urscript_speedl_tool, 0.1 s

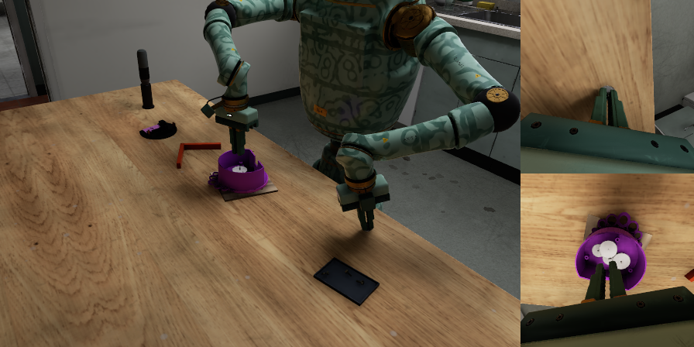R -48 535 1013, 5 100 -4, -78 6 63, 8. L 274 628 817, 26 96 5, 96 -27 8, 5. Base. Camera 649, 1 52 86, 100 -2 0

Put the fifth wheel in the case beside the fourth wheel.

speedl(in_tool([-0.021, -0.003, -0.009, 0.24, 0.13, -0.10]), a=5) # right
rq_move(234) # right
speedl(in_tool([0.011, 0.019, -0.080, 0.05, 0.07, 0.02]), a=5) # left
rq_move(255) # left
set_base([0.000, 0.000, 0.00])
